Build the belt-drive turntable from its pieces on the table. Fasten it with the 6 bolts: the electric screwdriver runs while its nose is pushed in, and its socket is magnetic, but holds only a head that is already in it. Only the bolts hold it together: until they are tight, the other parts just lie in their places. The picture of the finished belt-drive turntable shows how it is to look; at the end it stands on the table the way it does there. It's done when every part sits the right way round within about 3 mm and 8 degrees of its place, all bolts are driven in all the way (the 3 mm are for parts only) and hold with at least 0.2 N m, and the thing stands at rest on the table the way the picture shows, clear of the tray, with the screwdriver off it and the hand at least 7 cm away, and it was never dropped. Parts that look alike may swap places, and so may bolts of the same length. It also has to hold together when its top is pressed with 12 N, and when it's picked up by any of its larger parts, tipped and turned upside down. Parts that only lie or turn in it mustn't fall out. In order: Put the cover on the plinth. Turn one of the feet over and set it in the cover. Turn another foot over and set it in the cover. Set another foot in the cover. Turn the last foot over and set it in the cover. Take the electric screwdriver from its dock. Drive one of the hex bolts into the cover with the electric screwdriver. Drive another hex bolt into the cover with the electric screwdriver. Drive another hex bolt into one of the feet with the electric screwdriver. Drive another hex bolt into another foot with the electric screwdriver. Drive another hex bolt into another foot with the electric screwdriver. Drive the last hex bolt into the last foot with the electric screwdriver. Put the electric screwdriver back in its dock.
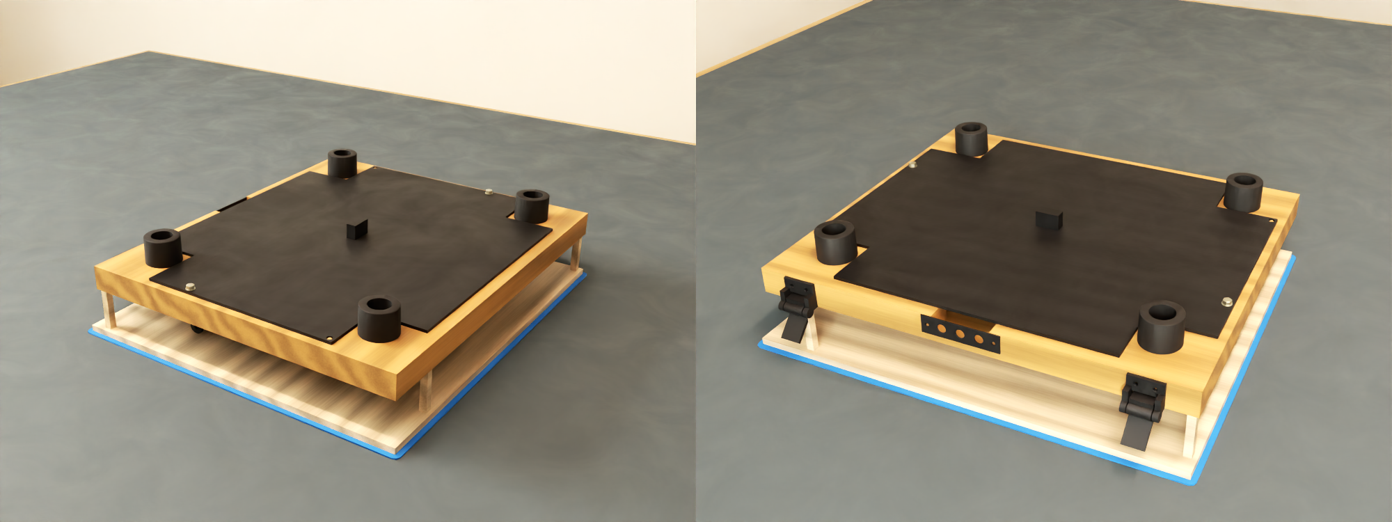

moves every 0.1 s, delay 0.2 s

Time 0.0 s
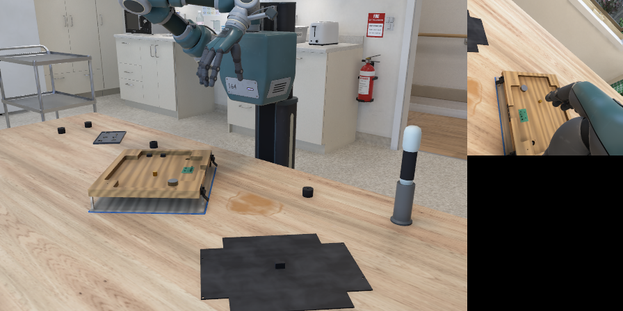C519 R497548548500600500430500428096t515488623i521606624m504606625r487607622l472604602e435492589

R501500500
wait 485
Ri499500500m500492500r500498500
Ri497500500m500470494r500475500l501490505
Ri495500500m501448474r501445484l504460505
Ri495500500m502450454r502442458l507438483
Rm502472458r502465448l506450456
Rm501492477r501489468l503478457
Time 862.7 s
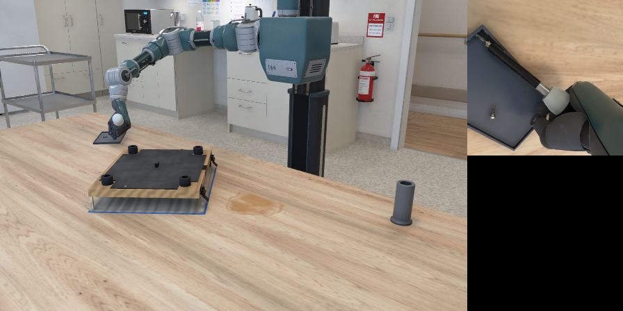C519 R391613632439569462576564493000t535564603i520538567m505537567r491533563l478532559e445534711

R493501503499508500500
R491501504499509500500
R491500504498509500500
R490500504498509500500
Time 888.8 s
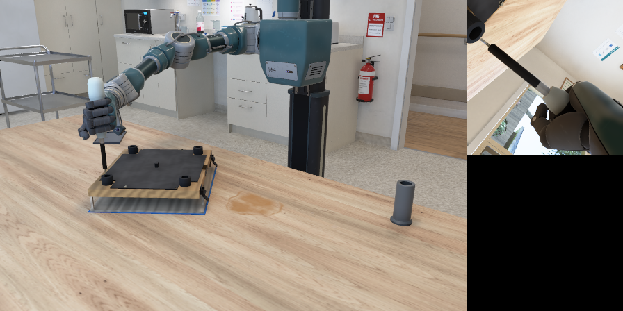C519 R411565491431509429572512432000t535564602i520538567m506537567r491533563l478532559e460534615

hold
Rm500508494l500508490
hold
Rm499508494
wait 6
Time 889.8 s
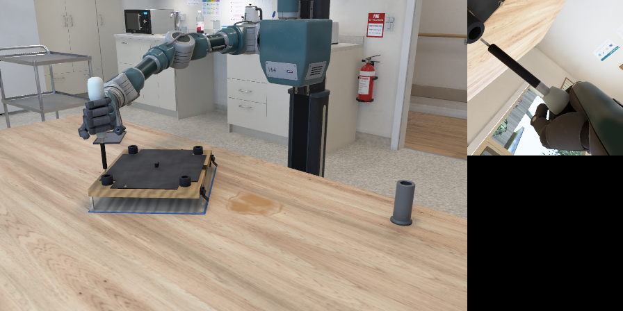C519 R411565491431509429572513432000t535564602i520538567m505537567r490533563l478532559e460534615

hold
hold
hold
Rr498509493
hold
hold
hold
Rr499509492
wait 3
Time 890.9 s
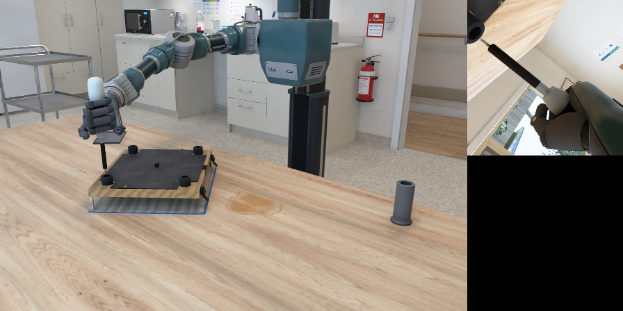C519 R411565491431509429572513432000t535564602i520538567m505537567r490533563l478532559e460534615

hold
hold
hold
hold
Rr500509492
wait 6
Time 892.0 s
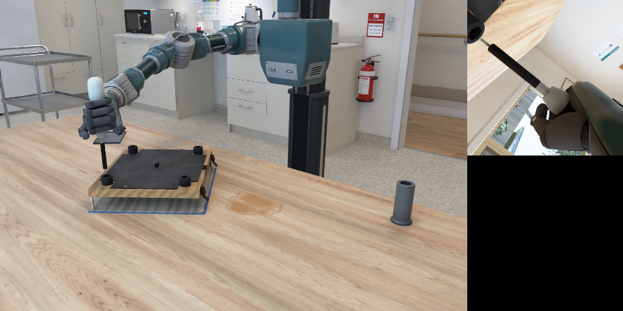C519 R411565491431509429572513432000t535564602i520538567m505537567r491533563l478532559e460534615

hold
hold
Rr499509493
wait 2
Rm500507493
hold
Rr498509492
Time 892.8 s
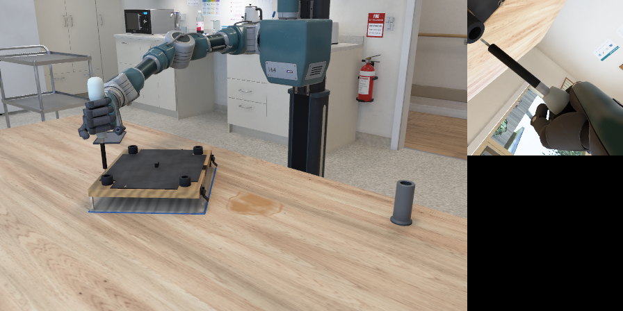C519 R411565491431509429572513432000t535564602i520538567m505537567r490533563l478532559e460534615

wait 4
Rm500508494
Rr499509492
hold
hold
hold
Rl500509491
hold
Rr500509493
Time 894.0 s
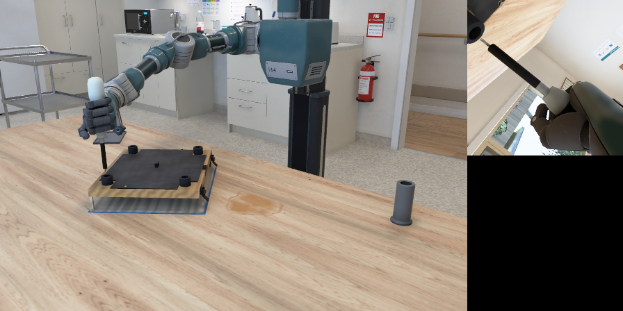C519 R411565491431509429572513432000t535564602i520538567m506537567r490533563l478532559e460534615

hold
hold
Rr499509492l500508490
hold
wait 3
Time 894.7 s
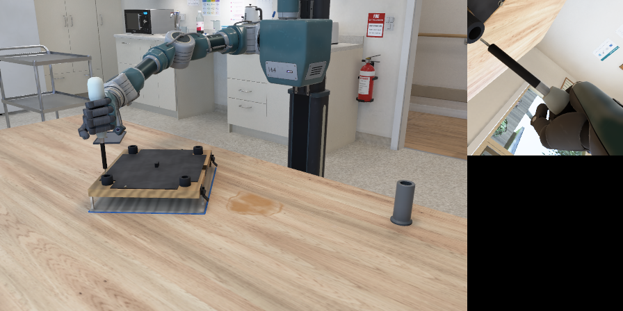C519 R411565491431509429572513432000t535564602i520538567m506537567r491533563l478532559e460534615

hold
hold
hold
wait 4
Rl500508489
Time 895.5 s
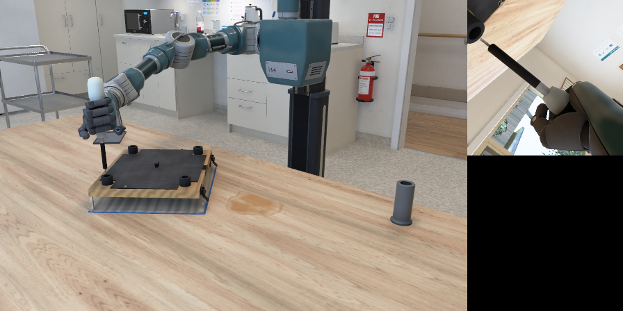C519 R411565491431509429572513432000t535564602i520538567m506537567r491533563l478532559e460534615

hold
hold
hold
hold
Rr498509492
hold
hold
hold
Rr499509492l501508490
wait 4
Rm500507493
hold
Rl500508490
hold
Rr500509492
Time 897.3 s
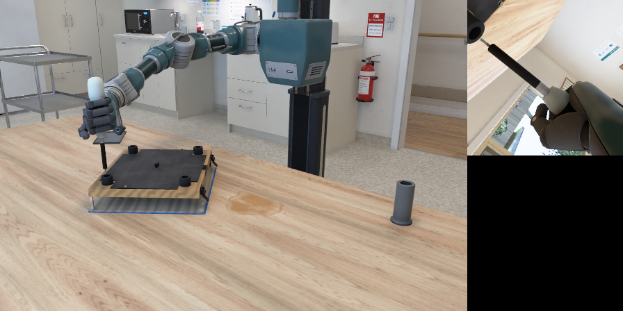C519 R411565491431509429572513432000t535564602i520538567m506537567r490533563l478532559e460534615

hold
hold
hold
hold
Rm499508494
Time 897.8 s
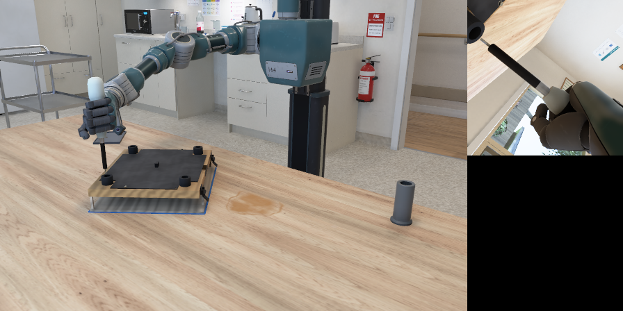C519 R411565491431509429572513432000t535564602i520538567m505537567r491533563l478532559e460534615

hold
Rr499509493
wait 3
Rm500508494
hold
hold
Rr498509492
hold
hold
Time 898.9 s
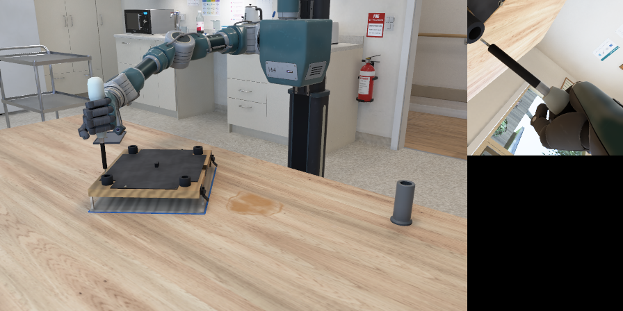C519 R411565491431509429572513432000t535564602i520538567m505537567r490533563l478532559e460534615

hold
Rr499509492
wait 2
R503500503501500500500
R505503503501500501500m501508493
R505506503501500501500
R505507502
R504507502r500509492
R504506503
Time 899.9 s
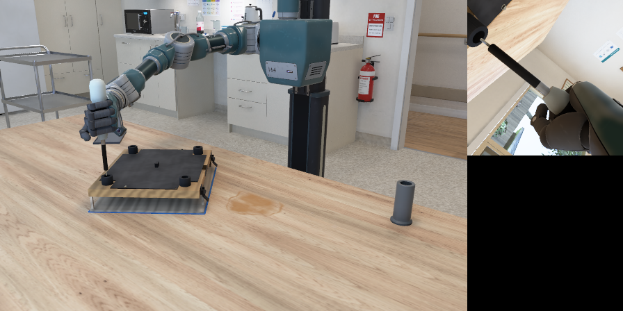C519 R412567491431509429572514432000t535564602i520538567m506537567r490533563l478532559e459535615

R503504503m499508493
hold
hold
R503499502
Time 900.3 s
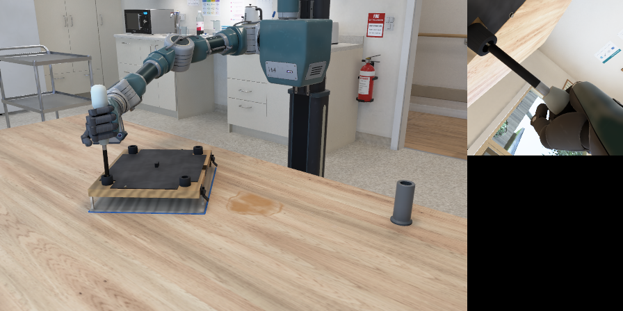C519 R412570492431509429572514432000t535564602i520538567m506537567r491533563l478532559e459537615

Rm500508494
Rr499509493
hold
hold
hold
hold
Rr498509492
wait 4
Rr499509492
R503499502
R503501502
R503502502
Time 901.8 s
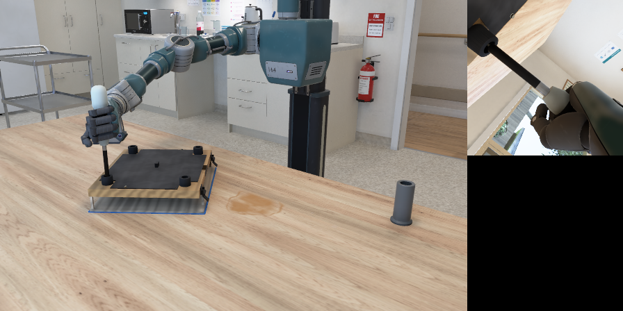C519 R412570492431509429572514432000t535564602i520538567m505537567r490533563l478532559e459537615

R503503502
hold
R503503502r500509492
R503503502501500500500
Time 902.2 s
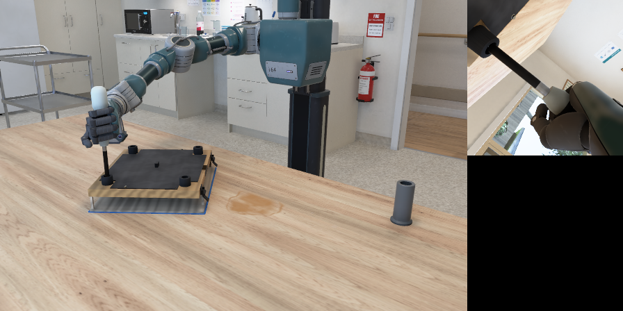C519 R412571492431509429572514432000t535564602i520538567m505537567r490533563l478532559e460537615

hold
hold
R504502502
hold
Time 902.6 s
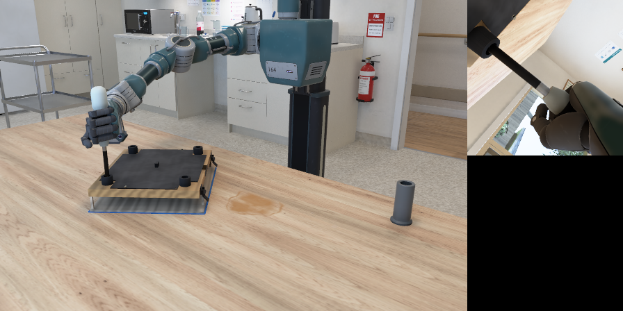C519 R412571492430510429572514432000t535564602i520538567m505537567r491533563l478532559e460537615

hold
R503500502r499509493
R503498501
R503497501
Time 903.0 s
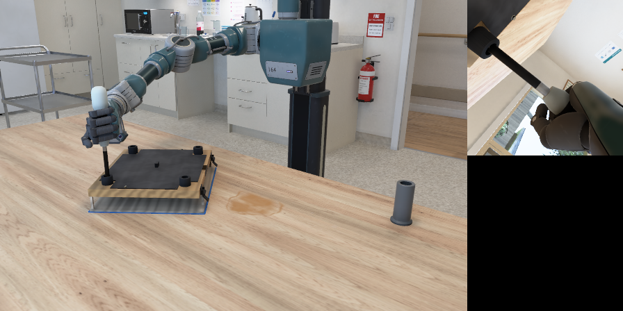C519 R413571492431510429572514432000t535564602i520538567m505537567r491533563l478532559e460537615

Rl501509490
hold
hold
hold
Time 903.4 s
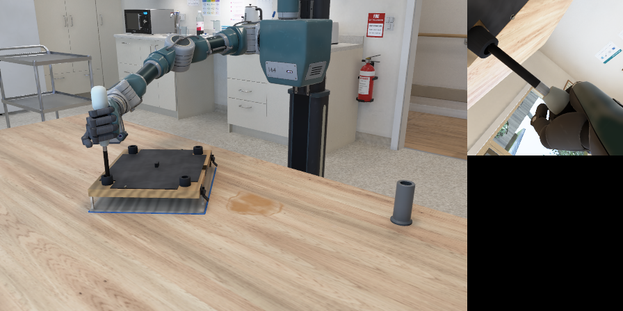C519 R413570491431509429572514432000t535564602i520538567m506537567r491533563l478532559e460537615

Rm500507493
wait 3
Rr498509492
Rl500508491
hold
hold
Rr499509492
hold
Rm500508494l500508490
R502500502
R502501502
R503503502
R503503502
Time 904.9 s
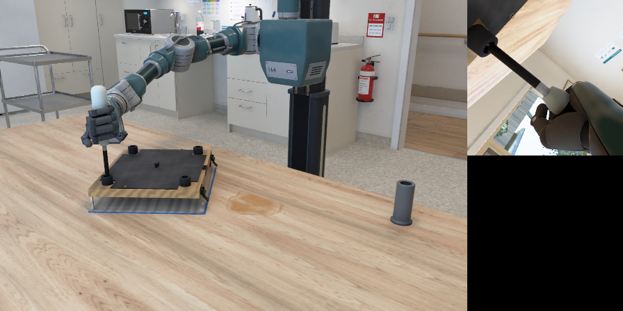C519 R412571492430509429572514432000t535564602i520538567m506537567r490533563l478532559e460537615

R503502502
Rr500509492
hold
hold
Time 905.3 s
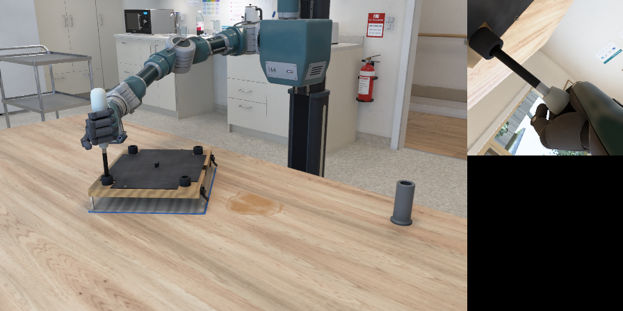C519 R412572491431509429572514432000t535564602i520538567m506537567r490533563l478532559e460538614

hold
hold
Rm499508493r499509492
hold
hold
hold
Ri500508490
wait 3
Rm500508494
hold
hold
R503501503
hold
R503501503
R503500502
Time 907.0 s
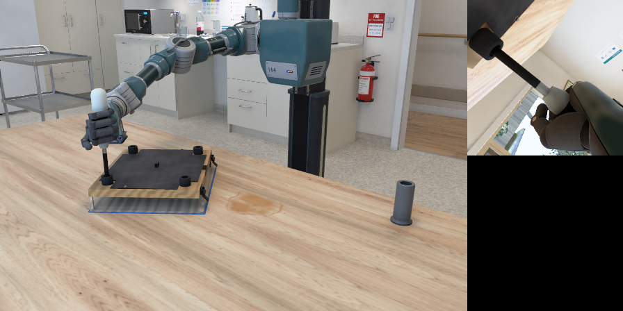C519 R412572492431509429572514432000t535564602i520538567m505537567r491533563l478532559e460538614

R503500501r498509492
R503499500i501507490m501508493
hold
R502498501
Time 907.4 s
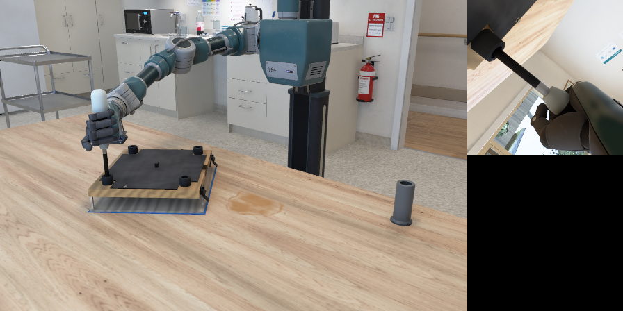C519 R412573492431510429572514432000t535564602i520538567m505537567r490533563l478532559e461538614

R501498502r499509492
R500499503
Rl500508489
R502499504m499508493
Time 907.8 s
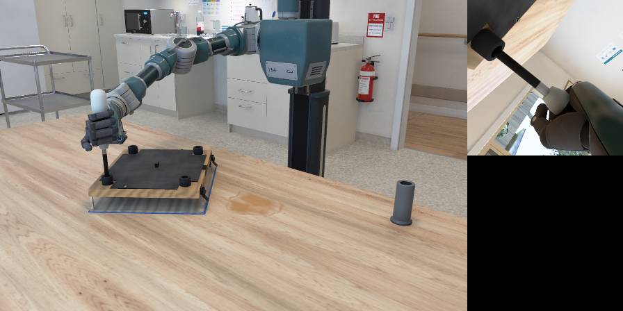C519 R412572491431510429572514432000t535564602i520538567m506537567r490533563l478532559e461538614

R503499504
R504499504
Rm500508494r500509493l500508490
R504500502
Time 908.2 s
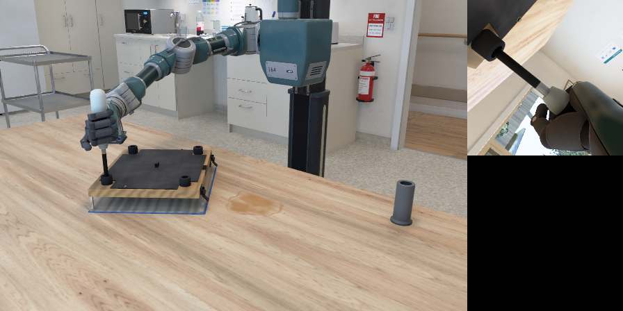C519 R412572492431510429572514432000t535564602i520538567m505537567r490533563l478532559e460538615

R504500501
R505500501
R505500500i501508490
hold
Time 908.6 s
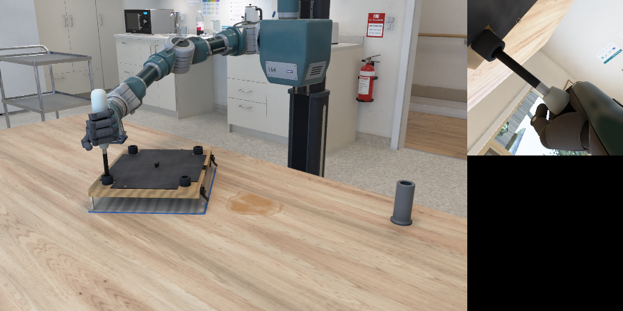C519 R412572492431510429572514432000t535564602i520538567m505537567r491533563l478532559e460538615

R503500499
R502500500
R501501501r499509492
R500501502
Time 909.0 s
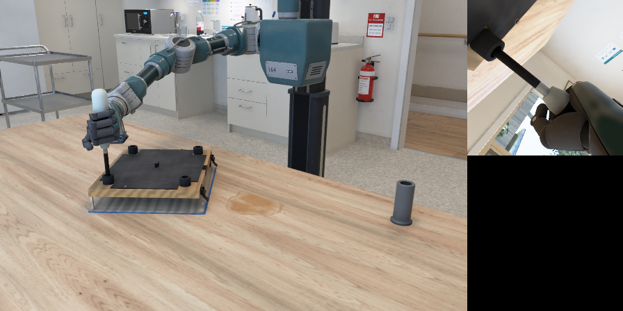C519 R413572492431510429572515432000t535564602i520538567m505537567r491533563l478532559e460538614

R501502502
R501503502
Rl501508490
R502503501
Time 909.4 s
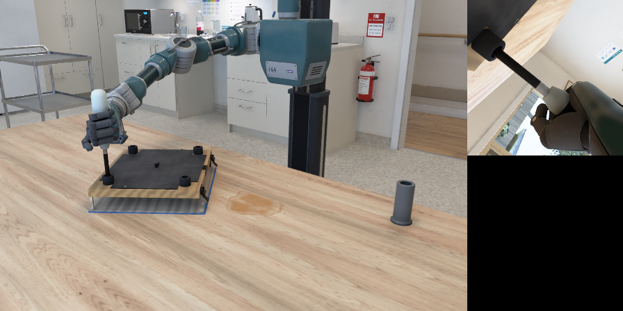C519 R412573492431510429572514432000t535564602i520538567m505537567r491533563l478532559e461538614

hold
R501502501
R501502501
hold
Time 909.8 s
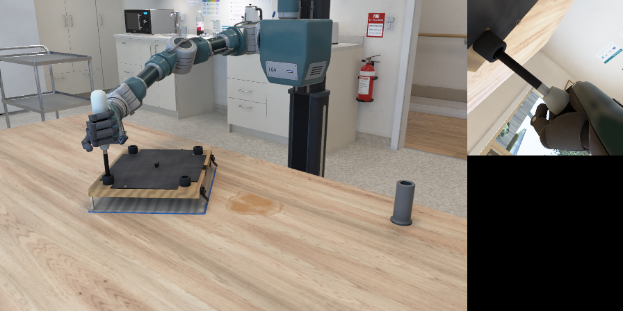C519 R412573492431511429572514432000t535564602i520538567m505537567r491533563l478532559e461539614

hold
hold
R501503501
hold
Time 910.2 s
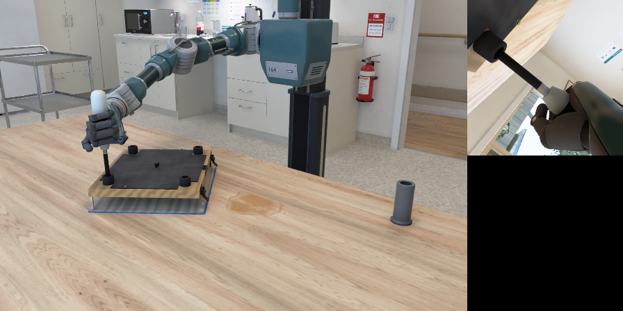C519 R412573492431511429572514432000t535564602i520538567m505537567r491533563l478532559e461539613

Rr498509493
R501503502
R501504502i500508490
hold
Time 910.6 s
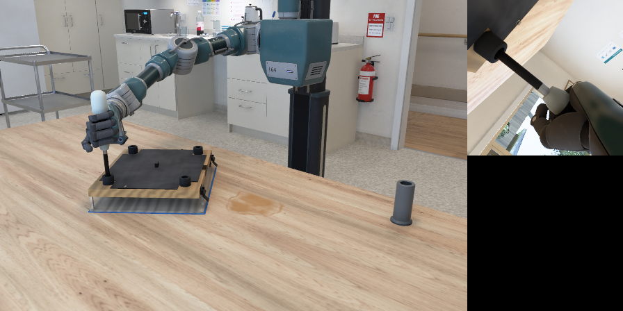C519 R412573492431511429572514432000t535564602i520538567m505537567r490533563l478532559e461539613

hold
Rr499509492
R501504501
Rr500509492
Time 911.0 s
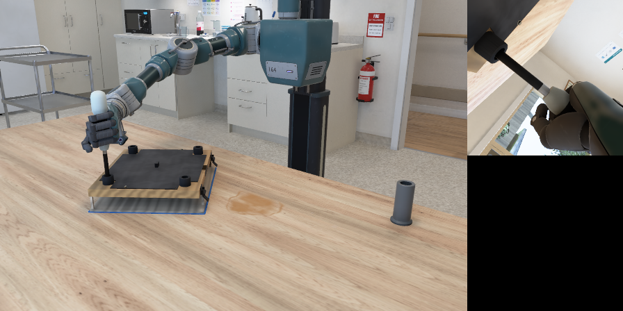C519 R412574492431511429572514432000t535564602i520538567m505537567r490533563l478532559e461539613

Ri501508490l500509491
R503504502
hold
hold
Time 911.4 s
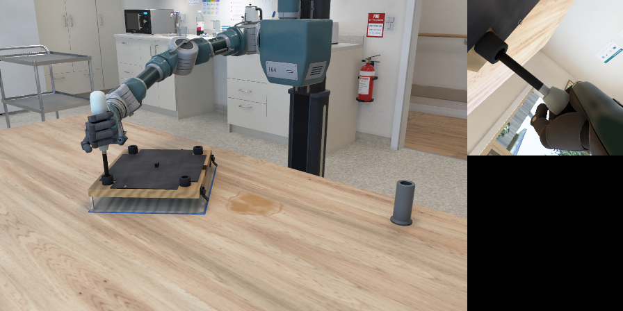C519 R412574492431511429572514432000t535564602i520538567m505537567r491533563l478532559e462539613

R501505501
hold
R502499501500500500500l500508490
R501499501
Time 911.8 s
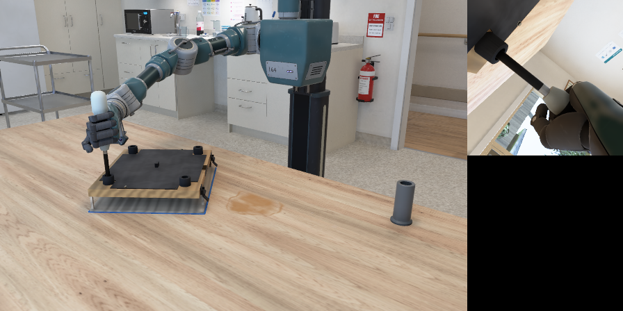C519 R412574492431511429572513432000t535564602i520538567m505537567r491533563l478532559e462539613

hold
Rr499509493
hold
hold
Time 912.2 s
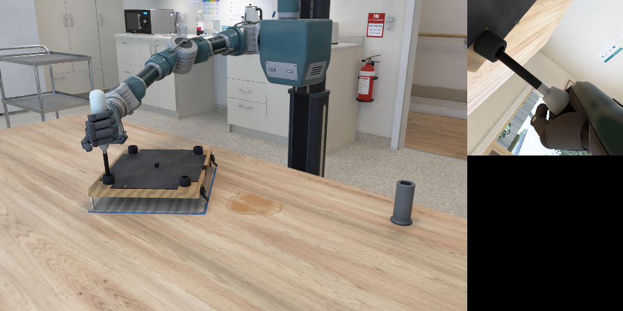C519 R412573492431512429572513432000t535564602i520538567m505537567r491533563l478532559e461538613

hold
hold
hold
R502501501500501502500r499509492
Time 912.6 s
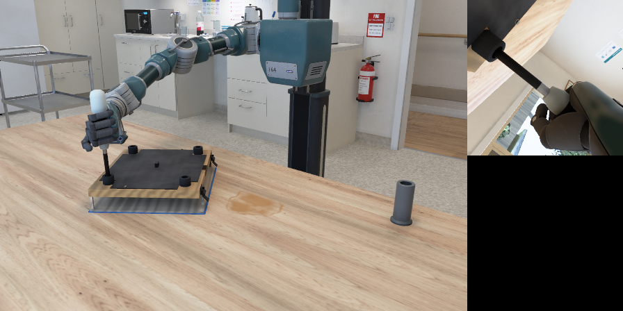C519 R412573492431512429572513432000t535564602i520538567m505537567r491533563l478532559e461538613

R502500502
R503498502
R503498501499500501500
R503498501
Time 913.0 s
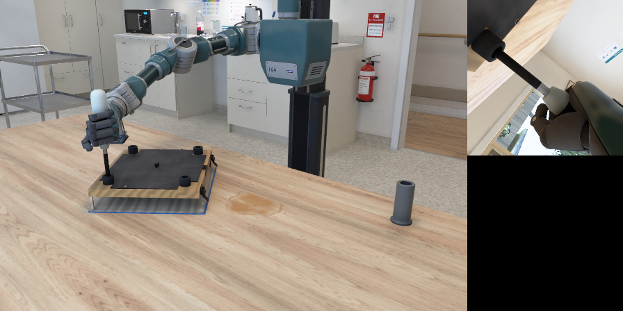C519 R412573492430511429572514432000t535564602i520538567m505537567r491533563l478532559e460538614

hold
hold
hold
hold
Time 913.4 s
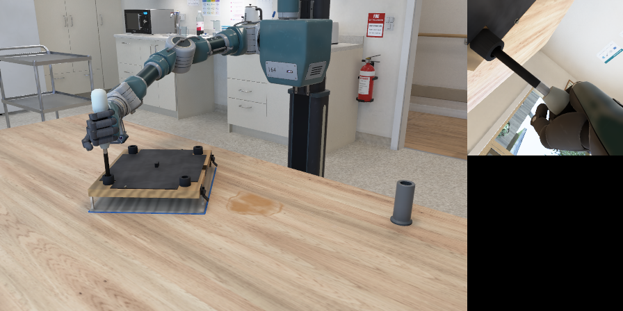C519 R412573492430510429572514432000t535564602i520538567m505537567r491533563l478532559e460538614

Rm500507493
hold
hold
hold
Rl501508489
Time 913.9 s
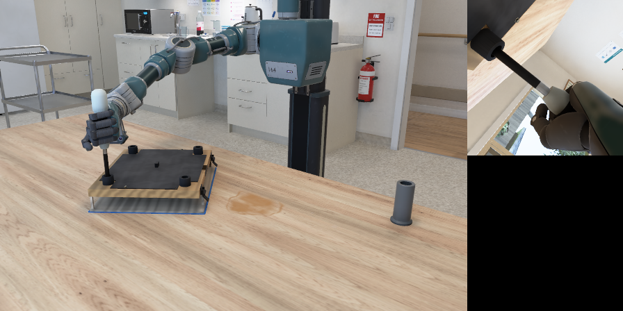C519 R412572492430510429572514432000t535564602i520538567m505537567r491533563l478532559e460538614

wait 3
Rm500508494
hold
Rl500508490
hold
hold
Ri501508491
R502499502
hold
R503500501
hold
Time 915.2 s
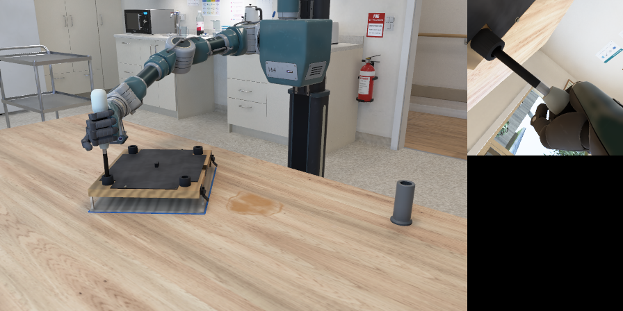C519 R412572492430510429571514432000t535564602i520538567m506537567r491533563l478532559e460538614

R504499501
R503498501
R502499501
R501499502r500509492
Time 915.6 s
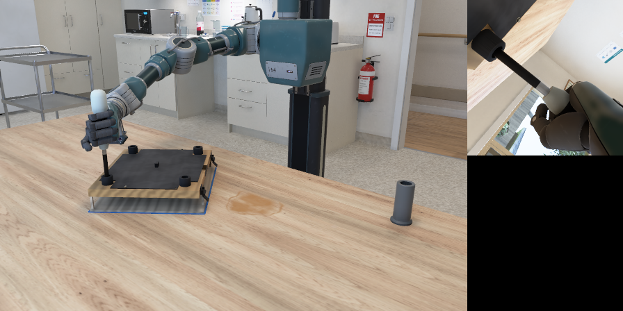C519 R412573491430510429572514432000t535564602i520538567m506537567r491533563l478532559e461538613

R501499503
R500499504
R501499504
R502499504
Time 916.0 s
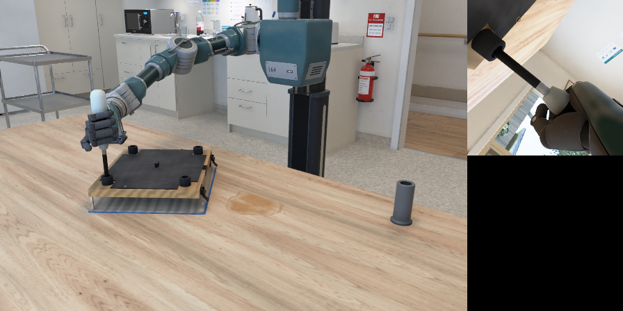C519 R412573491430510429572514432000t535564602i520538567m506537567r491533563l478532559e461538613

R504499503
R505499503r499509492
hold
R504499502
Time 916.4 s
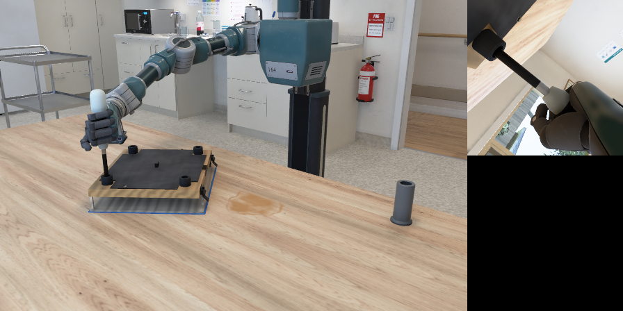C519 R412573492430510429571514431000t535564602i520538567m506537567r491533563l478532559e460538615

R504499501i500508490l501509491
R504499500
R504499499
Rr499509493l500508490
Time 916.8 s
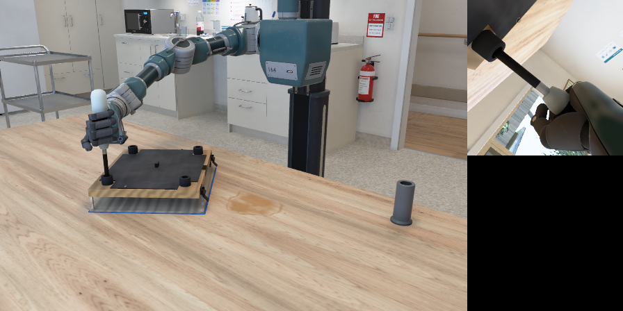C519 R412573492430509429571514431000t535564602i520538567m506537567r491533563l478532559e460538614

R502499501
R501499503
R501500503
R502501503
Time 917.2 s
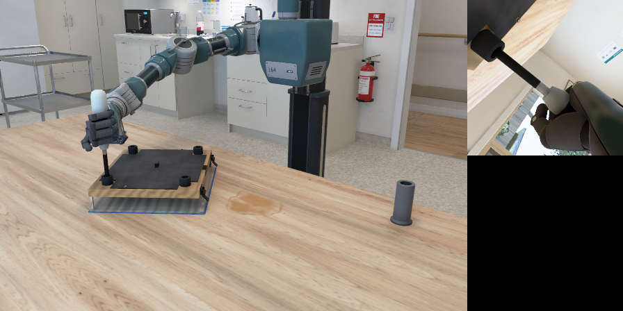C519 R412573491430510429572514432000t535564602i520538567m506537567r491533563l478532559e461538614

hold
R503502502i501508490m499508493r498509492
R503503501
Rr499509492
